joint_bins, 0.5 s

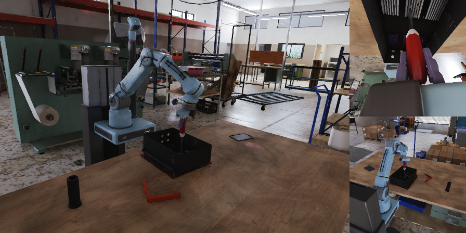R joints -7 39 -4 80 -25 85 -36, 607 36 206, -20 -5 -98, 25 -97 0, 27. Torso joints 482. Base. Camera 1338 -778 559, -67 69 -28, 70 71 4

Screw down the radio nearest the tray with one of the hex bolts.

128 124 128 123 124 138 124 1 128 128 128 128
